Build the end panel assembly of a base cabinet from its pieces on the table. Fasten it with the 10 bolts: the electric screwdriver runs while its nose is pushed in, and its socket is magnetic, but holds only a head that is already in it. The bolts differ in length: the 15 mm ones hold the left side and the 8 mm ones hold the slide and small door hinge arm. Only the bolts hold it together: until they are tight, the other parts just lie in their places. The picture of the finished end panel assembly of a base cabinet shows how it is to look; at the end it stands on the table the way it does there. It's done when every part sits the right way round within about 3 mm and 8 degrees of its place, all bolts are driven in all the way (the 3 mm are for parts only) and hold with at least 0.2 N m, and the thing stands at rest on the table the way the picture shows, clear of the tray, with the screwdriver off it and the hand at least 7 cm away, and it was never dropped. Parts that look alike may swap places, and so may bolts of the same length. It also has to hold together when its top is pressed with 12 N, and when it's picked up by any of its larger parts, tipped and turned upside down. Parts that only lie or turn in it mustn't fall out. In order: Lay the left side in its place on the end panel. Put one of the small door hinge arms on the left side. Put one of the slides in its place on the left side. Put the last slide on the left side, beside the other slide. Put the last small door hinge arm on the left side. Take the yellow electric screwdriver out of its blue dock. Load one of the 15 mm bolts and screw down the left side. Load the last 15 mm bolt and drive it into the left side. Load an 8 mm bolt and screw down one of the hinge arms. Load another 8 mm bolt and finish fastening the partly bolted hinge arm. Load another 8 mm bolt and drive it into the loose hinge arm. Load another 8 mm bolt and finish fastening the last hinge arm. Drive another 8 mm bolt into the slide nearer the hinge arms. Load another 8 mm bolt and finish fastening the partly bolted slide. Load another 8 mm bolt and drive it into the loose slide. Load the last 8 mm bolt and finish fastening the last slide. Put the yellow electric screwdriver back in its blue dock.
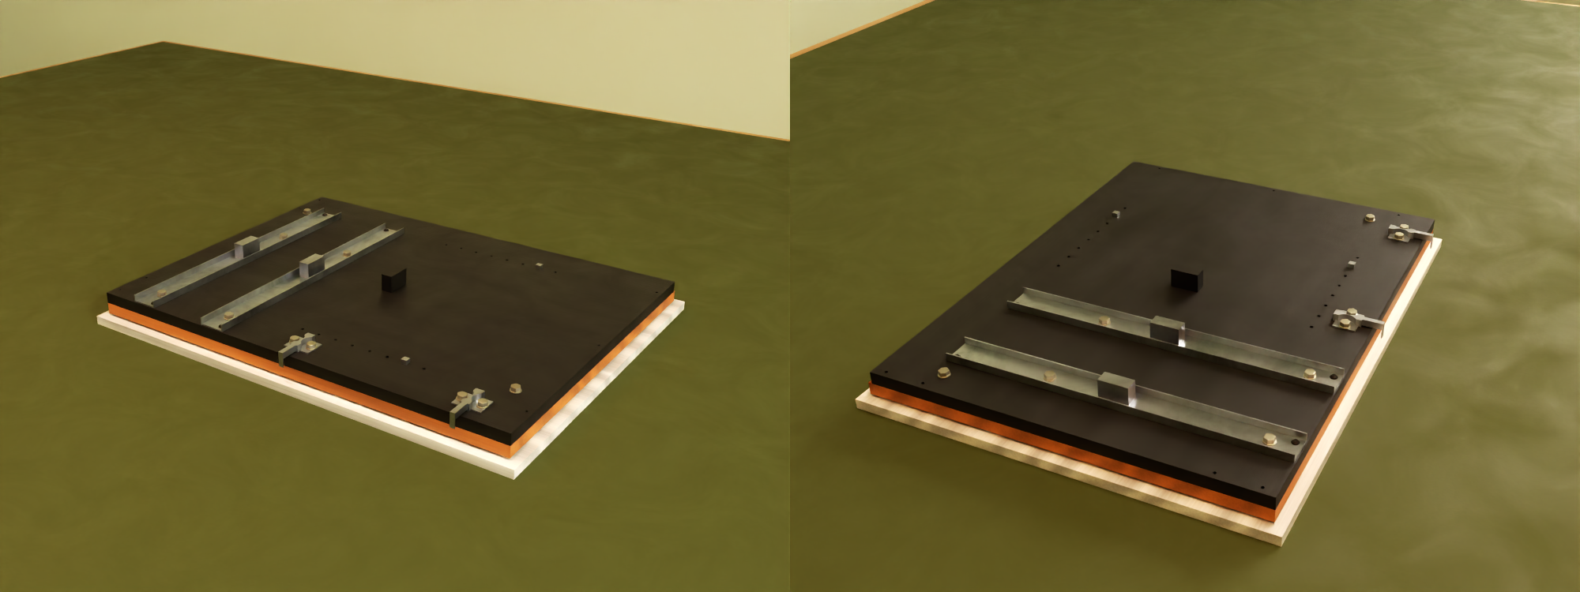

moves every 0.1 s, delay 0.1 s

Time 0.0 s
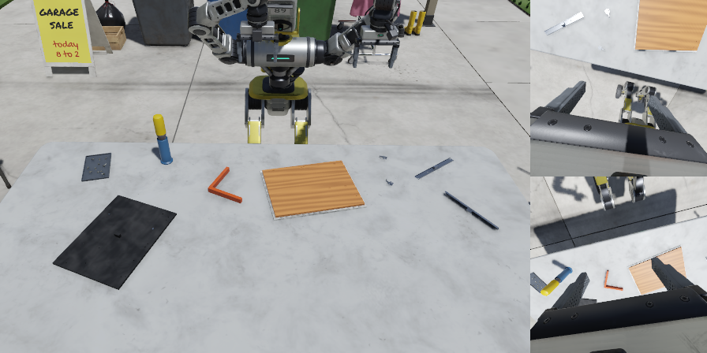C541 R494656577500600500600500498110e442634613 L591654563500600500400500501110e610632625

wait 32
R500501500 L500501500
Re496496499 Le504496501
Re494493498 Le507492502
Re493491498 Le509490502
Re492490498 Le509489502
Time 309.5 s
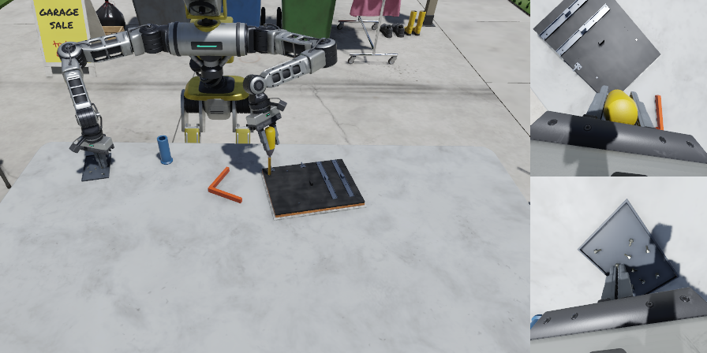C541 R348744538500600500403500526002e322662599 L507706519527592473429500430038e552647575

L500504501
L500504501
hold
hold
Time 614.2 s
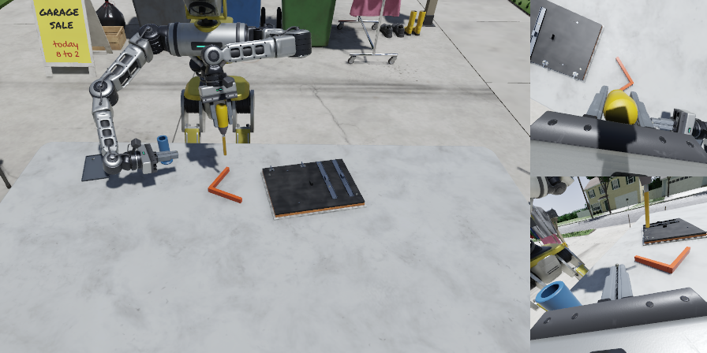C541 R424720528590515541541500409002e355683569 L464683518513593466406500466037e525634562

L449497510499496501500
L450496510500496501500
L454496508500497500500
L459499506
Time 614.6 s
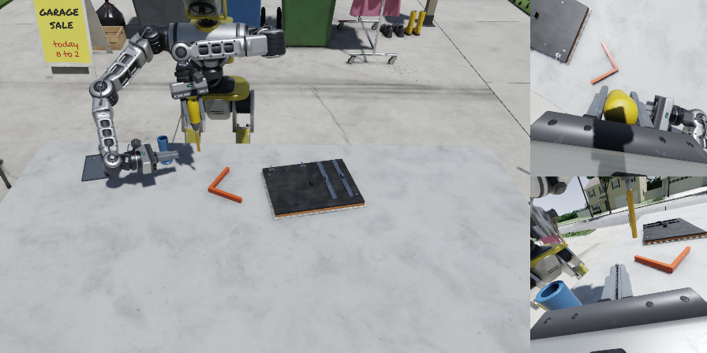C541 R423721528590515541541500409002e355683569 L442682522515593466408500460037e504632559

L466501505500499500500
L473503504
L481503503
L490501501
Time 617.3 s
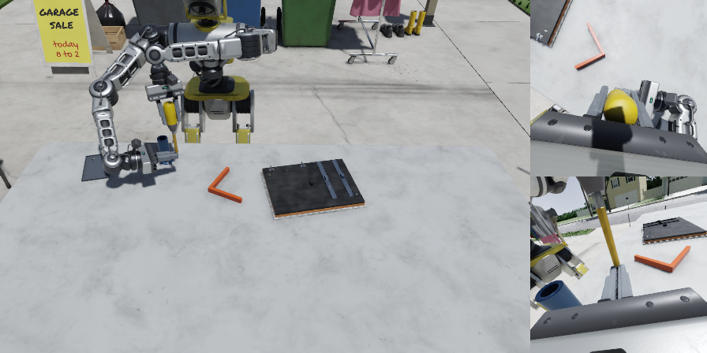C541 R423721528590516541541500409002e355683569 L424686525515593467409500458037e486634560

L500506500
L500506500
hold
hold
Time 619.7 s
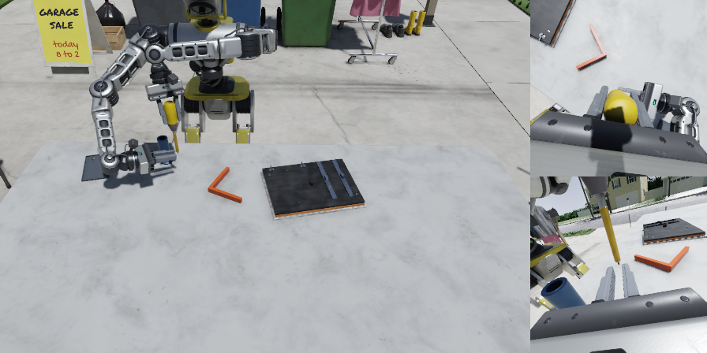C541 R421720527590515541542500409014e356683568 L426684524517593467411500455037e486634560

R475492499507502510500 L540496504500471500500
R473489504512504517500e475473508 L550498505500465500500e529490499
R471486510516507525500 L553501507500463500500e530485503
R468485514519510529500 L552500508500462499500e529485505
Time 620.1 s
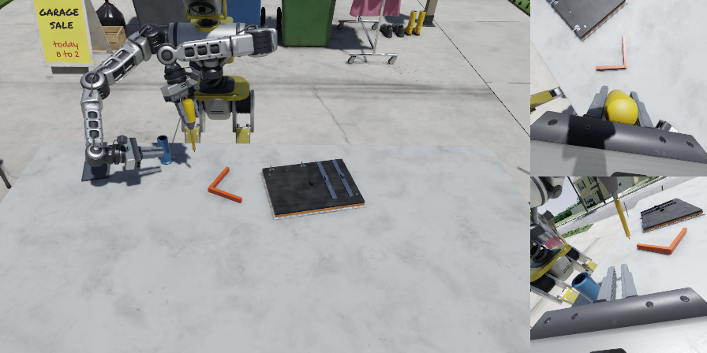C541 R409716527588528540535521409010e349676570 L444684526529593477438500421037e495631559

R466487515519513530500 L551498508500461499500e528485507
R466489514518515530500 L551498508500461500500
R466492513518517530500 L551499510500461500500e535493507
R467495512516519528500 L550500510501461500500e533488511
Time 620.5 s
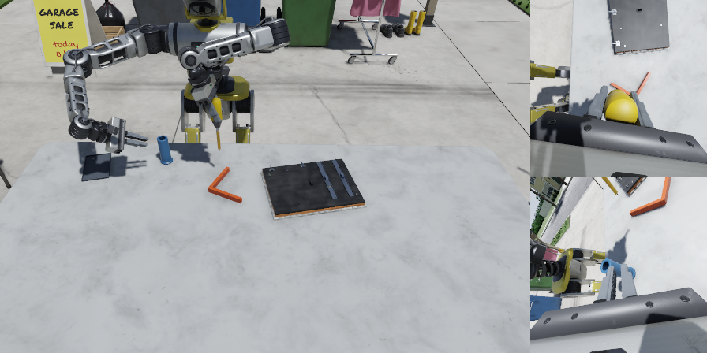C541 R395711533576556534498554416010e335660579 L466684530537593497493500400037e509626562

R468499512514520526500 L549500509501461500500
R467502512512522526500 L547499508500463500500
R465504512511524526500 L546500506500465499500e534501513
R464507513510526526500 L545501506500464499500
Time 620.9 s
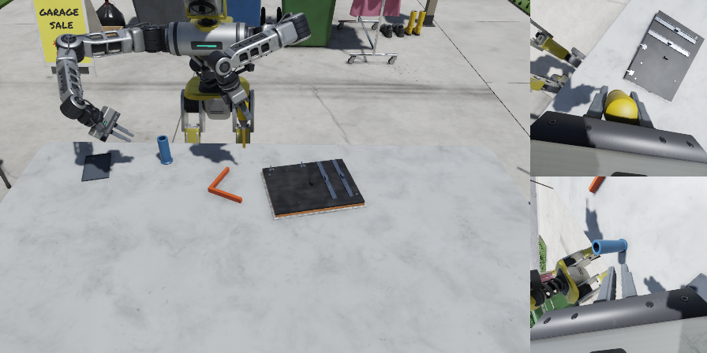C541 R378711539555580524444557440010e326649592 L491684534531593521555501416037e529623569

R464510512509527525500 L544502505500463500500
R465512512506529524500e489502524 L545503506500462500500
R464514513504530524500e488510527 L547504507500462499500
R464517514502531523500 L547504507500462499500
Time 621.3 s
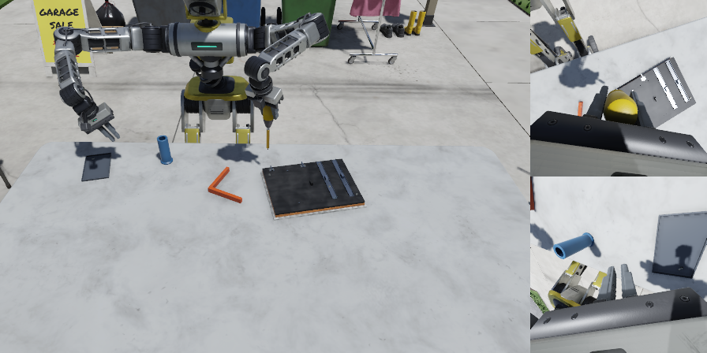C541 R364716544534593515411537472010e322648600 L508686537517593533589501454037e541626575

R464520514500532521500 L546505504500462500500
R466522513498530519500 L546507502500462500500
R468524512497526516500 L546507501500462500500
R469525511497518511500 L547507502500462499500
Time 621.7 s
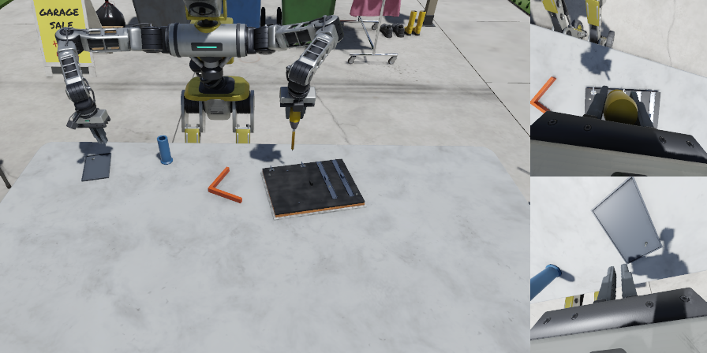C541 R347726550506600503402505521010e317655614 L531689539492593537598501518037e558633588

R471526511498510506500 L548507503500462499500
R478520510499505503500 L545507503500463500500
R487511506 L541508502500465500500
R494504502 L539510501500467499500
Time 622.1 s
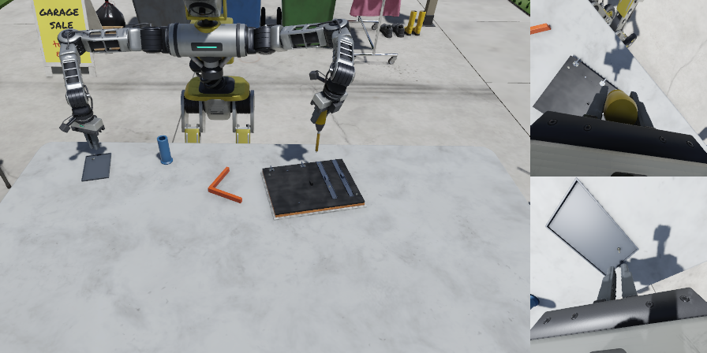C541 R337734554500600500405500531010e316658619 L549692541475593529577501564037e565638596

L538511500500469499500e512518516
L529512500500476500500
L517514501500487500500
L506511500500495500500
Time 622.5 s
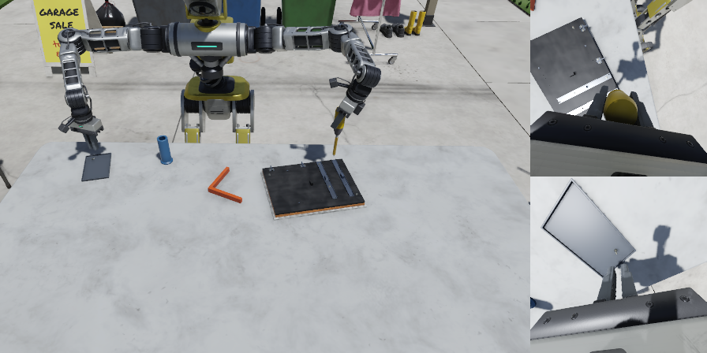C541 R337735554500600500405500530010e316657619 L564699541466593516544500590037e570646603

L502505499
L501501499
hold
hold
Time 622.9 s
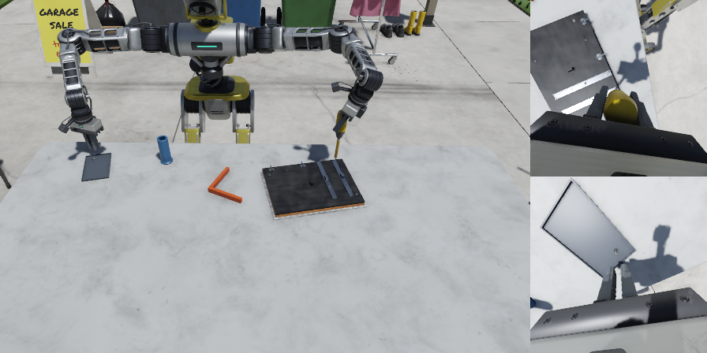C541 R337735554500600500405500530010e316657619 L565701541466593516543500590037e570647603

hold
hold
hold
hold
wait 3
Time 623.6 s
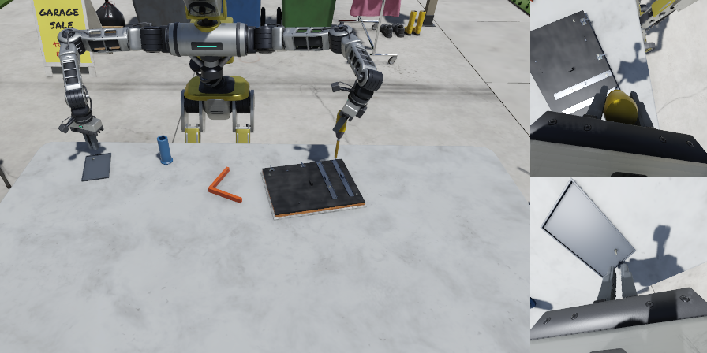C541 R337735554500600500405500530010e316657619 L564701541466593516543500590037e570647603

hold
hold
hold
hold
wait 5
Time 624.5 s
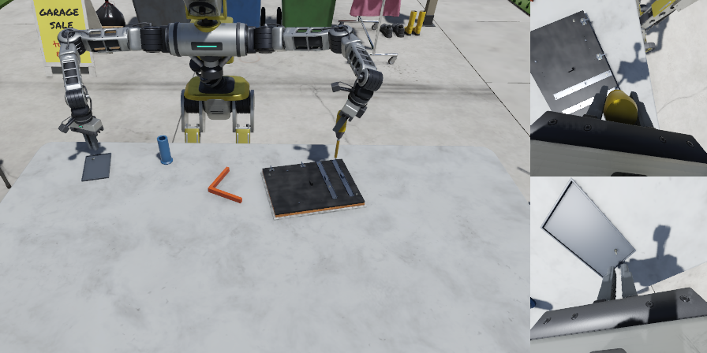C541 R337735554500600500405500530010e316657619 L564701541466593516543500590037e570647603

hold
hold
hold
hold
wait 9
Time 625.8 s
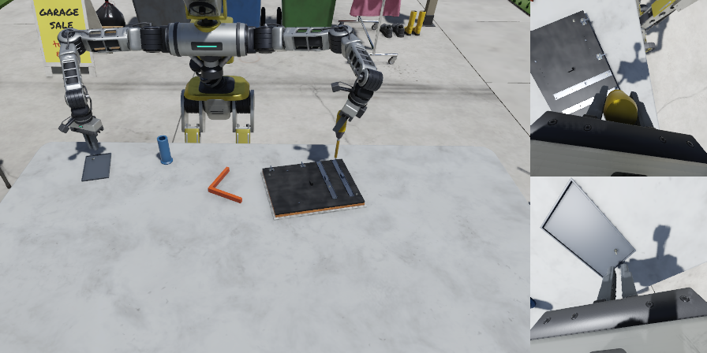C541 R337735554500600500405500530010e316657619 L565701541466593516543500590037e570647603

hold
hold
hold
hold
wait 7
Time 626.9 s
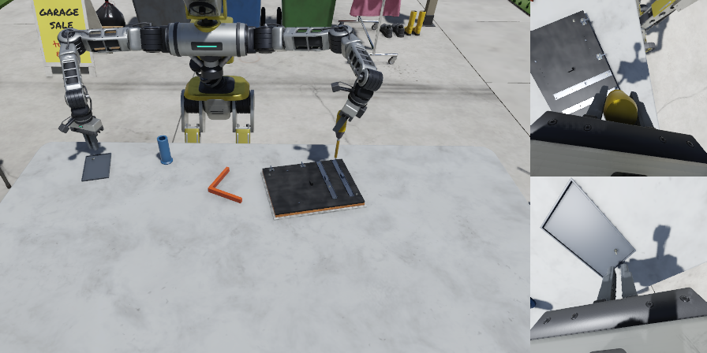C541 R337735554500600500405500530010e316657619 L565701541466593516543500590037e570647603

hold
hold
hold
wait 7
L500500500
